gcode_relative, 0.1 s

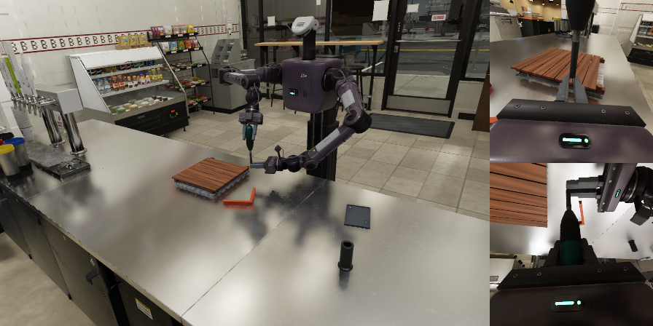R 539 17 243, 49 29 -82, -50 87 0, 36. L 524 18 89, 50 -86 -12, -87 -50 0, 9. Base. Camera 1479 1051 751, -60 -68 -42, -73 68 -6

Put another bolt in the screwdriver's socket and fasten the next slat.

T1 G91 G1 X0.4 Y-0.7 Z1.7 A0.0 B0.0 C0.0 S26.4
T2 G91 G1 X-0.9 Y2.7 Z0.3 A0.0 B0.0 C0.0 S15.4
